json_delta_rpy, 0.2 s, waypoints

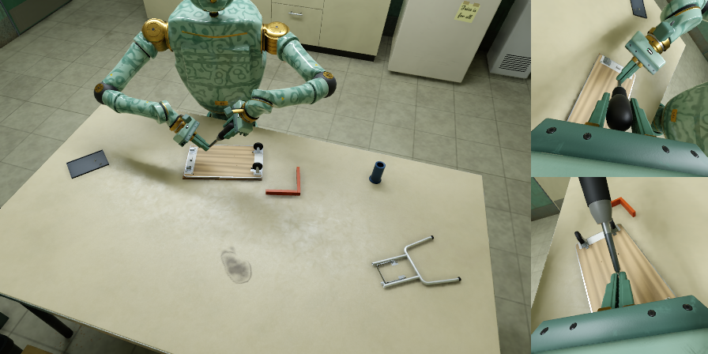R 474 -20 851, 19 74 -65, 97 -26 -1, 2. L 501 75 964, -16 -61 -77, -94 -15 32, 34. Base. Camera 1477 246 1854, -65 -2 -76, -4 100 1

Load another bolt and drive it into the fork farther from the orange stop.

{"right": {"position": {"x": 0.3, "y": 1.5, "z": 2.6}, "rotation": {"roll": 0.4, "pitch": -0.2, "yaw": 0.1}, "grip": 0.04}, "left": {"position": {"x": -2.2, "y": -4.1, "z": -5.6}, "grip": 0.22}}
